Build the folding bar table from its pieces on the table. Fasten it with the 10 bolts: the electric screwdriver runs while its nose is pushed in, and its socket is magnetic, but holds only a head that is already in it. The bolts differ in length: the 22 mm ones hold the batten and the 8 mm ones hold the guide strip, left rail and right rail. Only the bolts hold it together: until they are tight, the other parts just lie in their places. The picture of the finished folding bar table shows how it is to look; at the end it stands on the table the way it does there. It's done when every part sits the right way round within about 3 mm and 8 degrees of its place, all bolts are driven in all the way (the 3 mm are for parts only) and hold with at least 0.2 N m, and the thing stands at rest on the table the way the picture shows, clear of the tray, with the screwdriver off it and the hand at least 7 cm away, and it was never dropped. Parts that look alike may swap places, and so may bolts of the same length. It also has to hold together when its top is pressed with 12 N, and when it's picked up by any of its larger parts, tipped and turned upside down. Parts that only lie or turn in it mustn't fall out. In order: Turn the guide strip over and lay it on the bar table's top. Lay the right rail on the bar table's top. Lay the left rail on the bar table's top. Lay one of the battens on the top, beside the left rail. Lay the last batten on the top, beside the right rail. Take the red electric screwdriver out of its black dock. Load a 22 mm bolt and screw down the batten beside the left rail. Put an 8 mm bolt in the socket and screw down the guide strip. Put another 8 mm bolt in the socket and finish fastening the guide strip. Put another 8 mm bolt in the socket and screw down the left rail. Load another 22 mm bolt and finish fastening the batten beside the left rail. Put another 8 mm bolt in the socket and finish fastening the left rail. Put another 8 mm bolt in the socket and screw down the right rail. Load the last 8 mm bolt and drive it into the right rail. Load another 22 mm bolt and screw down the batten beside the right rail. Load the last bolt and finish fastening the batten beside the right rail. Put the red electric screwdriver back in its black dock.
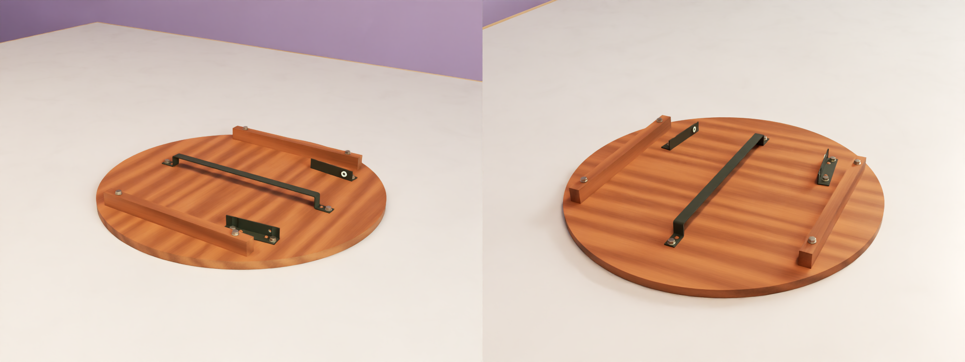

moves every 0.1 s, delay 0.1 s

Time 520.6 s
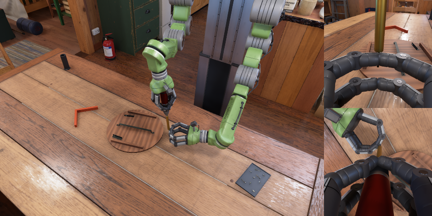C543 R504669432514599496411511456000t519494646i518506645m482510646r482489646e514629505 L508711429404512526526501597000t518505630i518496630m482494630r482505630e597657469

hold
Lt500494496i500510494m500512493r500488493
Lt500495497i500508495m500510494r500490494
Lt500496497i500506496m500509495r500492495
Lt500497498i500505497m500508496r500493496
Lm500507496
L501500501i500504498m500506497r500494497
L501501501t500498499
L501502501
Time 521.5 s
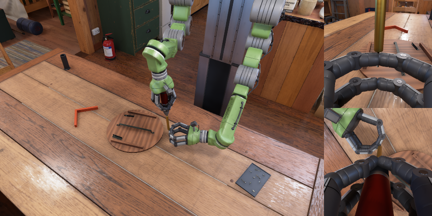C543 R504669432514599496411511456000t519494646i518506645m482510646r482489646e514628505 L508711429404512526526501597000t518505630i518495630m482494630r482505631e597657469

L500503501r500495497
L501505500i500503498
L501507500m500505497
L502509501
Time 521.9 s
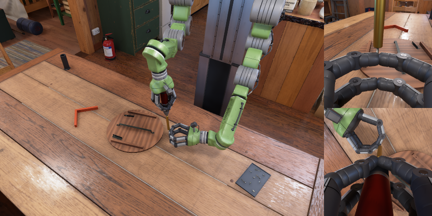C543 R504669432514599496411511456000t519494646i518506645m482510646r482489646e514628505 L508712429404512526526501597000t518505630i518495630m482494631r482505631e597658468

L502509501
L502508501
L501505500
hold
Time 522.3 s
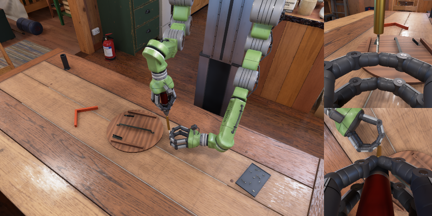C543 R504669432514599496411511456000t519494646i518506645m482510646r482489646e514629505 L509716429404512526526501597000t518505630i518495630m482494631r482505631e596658466

L500501501
hold
hold
hold
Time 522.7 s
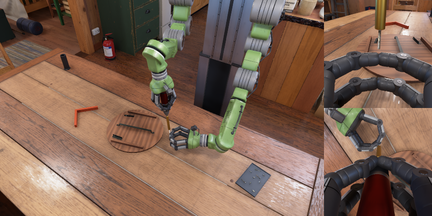C543 R504669432514599496411511456000t519494646i518506645m482510646r482489646e514628505 L509717429404512526526501597000t518505630i518495630m482494631r482505631e596659466

hold
hold
hold
hold
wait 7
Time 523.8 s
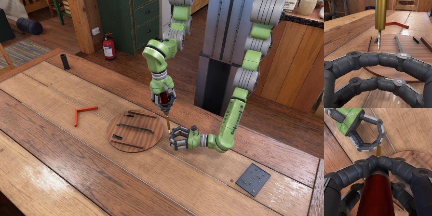C543 R504669432514599496411511456000t519494646i518506645m482510646r482489646e514628505 L509717429404512526526501597000t518505630i518495630m482494631r482505631e596659466

hold
hold
hold
hold
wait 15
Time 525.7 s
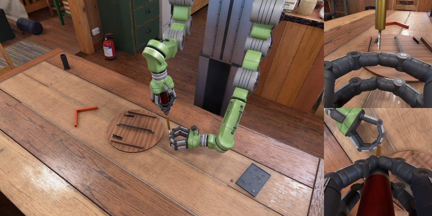C543 R504669432514599496411511456000t519494646i518506645m482510646r482489646e514628505 L509717429404512526526501597000t518505630i518495630m482494631r482505631e596659466

hold
R498499502 L504499500499500499500t500499499i500502499m500504498r500496498
R495500502 L508499497498501497500t500502500i500498500m500500499r500500499
R490501503 L515500493496503495500t500504500i500495501m500497500r500504500
R484503503500500501500 L522499488494504493500t500504500i500495501m500496500r500505500
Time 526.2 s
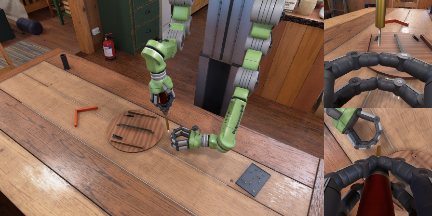C543 R503669432514599496411511456000t519494646i518506645m482510646r482489646e514629505 L511717428405515526527502596000t518507631i518494630m482493631r482506631e596658466

R477505504501500502500 L532499483492505490500
R472506505501500502500 L540499479491507487500r500502500
R468506506501500502500 L544500476490508485500
R466507506500500502500 L545499474489508484500
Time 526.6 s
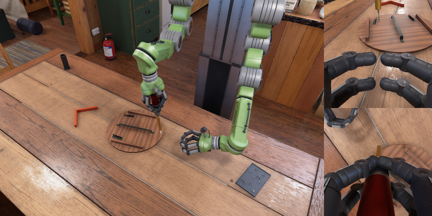C543 R493672433513599498411510456000t519494646i518506645m482510646r482489646e511629504 L525718420411532531535508593004t518510631i518490631m482490631r482510631e599656465

R466508506500500503500 L546499474488508484500
R466508506 L547499474488508484500
R466508506501500503500 L547500474488509483500
R466508506 L547500474488509483500
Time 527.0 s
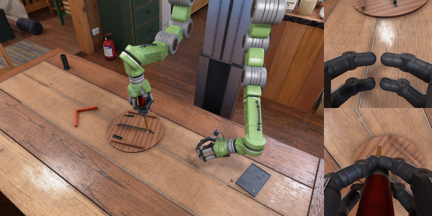C543 R476676435509600499410508456000t519494646i518506645m482510646r482489646e504632502 L547718408426559533549515586004t518510631i518490631m482489631r482511631e602651459

R467507506501500503500 L547501475489509483500
R466507506 L547501475489508484500
R466507506500500503500 L547500475488508484500
R466507507500500503500 L547500476488509483500
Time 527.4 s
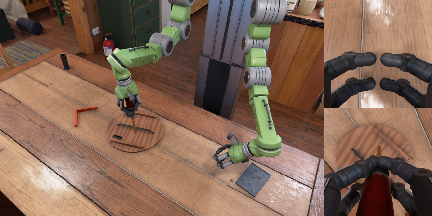C543 R464680437507600500410507456000t519494646i518506645m482510646r482489646e500632501 L565720399442576530560515578004t518510631i518490631m482489631r482511631e604649456

R467506506501500503500 L547500476488509483500
R467507506 L547499475488508483500
R467508505500500502500 L546500475488508483500
R468508505500500503500 L546500475488508483500
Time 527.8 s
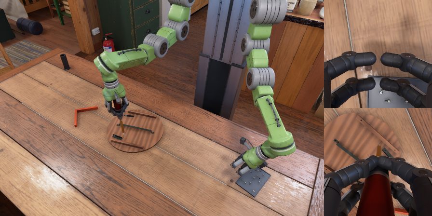C543 R449684439505600501410505457000t519494646i518506645m482510646r482489646e493633499 L584720388464591522572512568004t518510631i518490631m482489631r482511631e606648452

R473508504 L545501476488508484500
R479508505500500502500 L544500476488508484500
R486508504500500502500 L539500479490507486500
R492508503 L532500483491506488500
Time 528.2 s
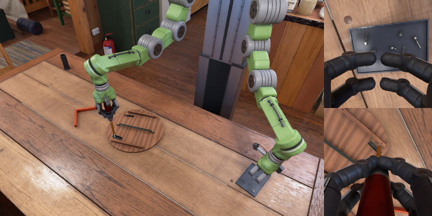C543 R439688440502600502410503457000t519494646i518506645m482510646r482489646e487633497 L603721378487599509581505558004t518510631i518490631m482489631r482511631e607649450

R496505501 L524500488493505491500
R500503501 L516499492495503494500
L508499496497502496500
R501500501 L503499499
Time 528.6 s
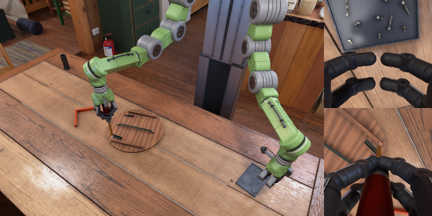C543 R437691441501600502410502457000t519494646i518506645m482510646r482489646e486634497 L613721372498600502585501553004t518510631i518490631m482489631r482511631e608651450

hold
hold
hold
hold
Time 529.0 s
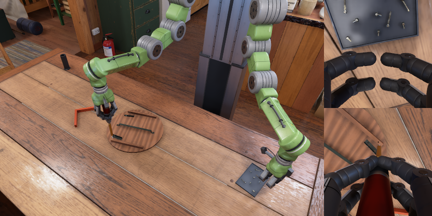C543 R437691440501600502410502457000t519494646i518506645m482510646r482489646e486634497 L613721372499600501585500553004t518510631i518490631m482489631r482511631e608651450

hold
hold
hold
hold
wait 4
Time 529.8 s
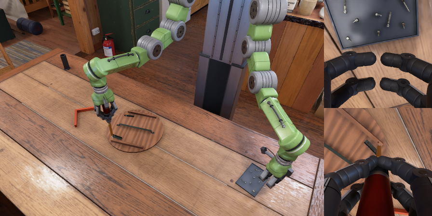C543 R437691440501600502410502457000t519494646i518506645m482510646r482489646e486634497 L613721372499600501585500553004t518510631i518490631m482489631r482511631e608651450

hold
hold
hold
hold
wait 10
